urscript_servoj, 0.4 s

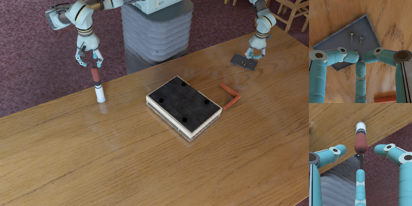R joints 121 103 -93 114 -157 162 -76, 245 -558 264, 0 0 -100, -96 -27 0, 56, tips 0 -36 147, 31 18 147, -31 18 147. L joints 78 43 -88 82 -128 98 29, 557 292 58, 0 0 -100, 94 34 0, 9, tips 0 12 132, 11 -6 132, -11 -6 132. Torso joints 335. Base. Camera 1080 -875 1002, -49 40 -77, 62 78 1
servoj([2.1076, 1.7995, -1.6168, 1.9874, -2.7421, 2.8233, -1.3191]) # right
rq_move(154) # right
set_thumb([0.000, -0.036, 0.147]) # right
set_index([0.031, 0.018, 0.147]) # right
set_middle([-0.031, 0.018, 0.147]) # right
servoj([1.3547, 0.7492, -1.5401, 1.4236, -2.2373, 1.7170, 0.4988]) # left
rq_move(239) # left
set_thumb([0.000, 0.012, 0.132]) # left
set_index([0.011, -0.006, 0.132]) # left
set_middle([-0.011, -0.006, 0.132]) # left
set_torso([0.335])
set_base([0.000, 0.000, 0.0000])

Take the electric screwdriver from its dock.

servoj([2.1644, 1.8749, -1.8313, 2.0651, -2.5594, 2.4852, -1.0351]) # right
rq_move(148) # right
set_thumb([0.000, -0.038, 0.147]) # right
set_index([0.032, 0.019, 0.147]) # right
set_middle([-0.032, 0.019, 0.147]) # right
servoj([1.3527, 0.7484, -1.5400, 1.4219, -2.2376, 1.7151, 0.4988]) # left
rq_move(238) # left
set_thumb([0.000, 0.013, 0.133]) # left
set_middle([-0.011, -0.006, 0.133]) # left
set_torso([0.336])
set_base([0.000, 0.000, 0.0002])
